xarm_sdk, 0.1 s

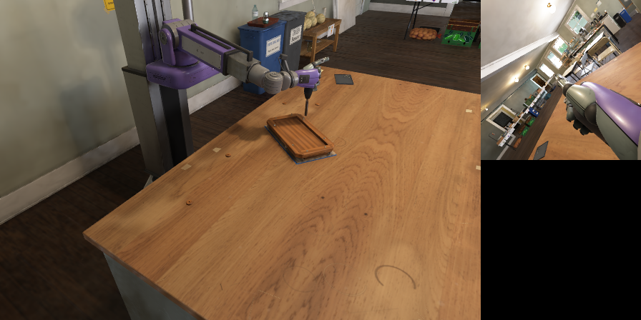R 680 121 254, -18 98 -3, 98 18 -1, 0, tips 66 95 79, 22 32 68, 5 31 71, -10 30 73, -28 42 77. Base. Camera 1160 -1100 698, -47 67 -58, 82 57 -2
arm.set_servo_cartesian([679.9, 121.3, 253.6, -157.1, -88.3, 77.5])
arm.set_gripper_position(0)
arm.move_thumb(65.5, 95.5, 79.2)
arm.move_index(21.6, 31.7, 68.5)
arm.move_middle(4.8, 30.7, 71.5)
arm.move_ring(-10.4, 30.4, 72.9)
arm.move_little(-28.2, 42.2, 76.6)
base.move(0.0, 0.0, 0.0)

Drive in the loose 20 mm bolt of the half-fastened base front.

arm.set_servo_cartesian([672.3, 127.1, 247.6, -160.9, -87.9, 81.5])
arm.move_thumb(64.1, 96.1, 79.5)
arm.move_index(21.6, 32.8, 62.7)
arm.move_middle(4.9, 31.6, 65.4)
arm.move_ring(-10.5, 30.4, 67.0)
arm.move_little(-28.2, 41.9, 75.0)
base.move(0.0, -0.1, 0.0)
